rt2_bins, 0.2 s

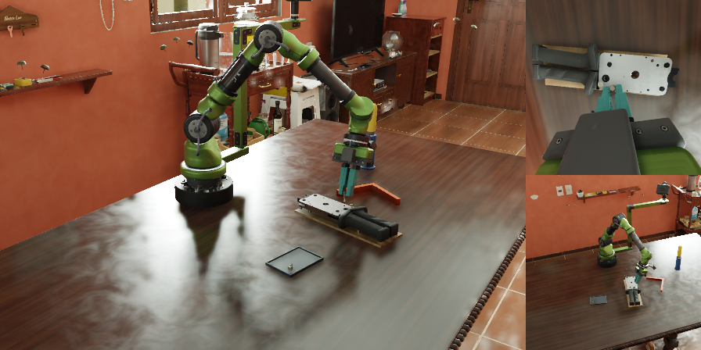R 395 126 72, 3 -34 -94, -100 -9 0, 11. Camera 1021 -1156 658, -54 76 -36, 82 58 1

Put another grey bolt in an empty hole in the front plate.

0 129 127 123 135 127 129 255
